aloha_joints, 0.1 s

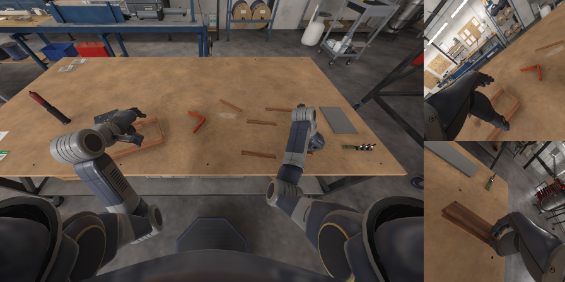R joints 13 33 8 75 -41 -98 71, 480 -458 80, 0 1 -100, -18 -98 -1, 1, tips 16 42 122, 23 58 124, 6 58 124, -10 43 56, -22 42 51. L joints 9 17 14 132 17 -95 -15, 448 269 254, 34 0 -94, -94 0 -34, 96, tips 15 12 123, 21 -106 124, 4 -106 125, -13 -107 122, -28 -104 102. Torso joints 577. Base. Head 0 55. Camera 105 -1 668, 57 0 -82, 0 -100 0
[0.154, 0.296, 0.249, 2.308, 0.290, -1.654, -0.256, 1.00, 0.015, 0.012, 0.123, 0.021, -0.106, 0.124, 0.004, -0.106, 0.125, -0.013, -0.107, 0.122, -0.028, -0.104, 0.102, 0.229, 0.579, 0.141, 1.315, -0.719, -1.713, 1.231, 0.01, 0.016, 0.042, 0.122, 0.023, 0.058, 0.124, 0.006, 0.058, 0.124, -0.010, 0.043, 0.056, -0.022, 0.042, 0.051, 0.577, 0.000, 0.000, 0.000, -0.001, 0.958]

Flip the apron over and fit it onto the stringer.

[0.154, 0.295, 0.249, 2.309, 0.291, -1.654, -0.256, 1.00, 0.015, 0.012, 0.123, 0.021, -0.106, 0.124, 0.004, -0.106, 0.125, -0.013, -0.107, 0.122, -0.028, -0.104, 0.102, 0.219, 0.545, 0.124, 1.389, -0.712, -1.707, 1.175, 0.00, 0.018, 0.061, 0.112, 0.021, 0.047, 0.120, 0.005, 0.048, 0.119, -0.010, 0.043, 0.056, -0.021, 0.042, 0.051, 0.577, 0.000, 0.000, 0.000, -0.002, 0.958]
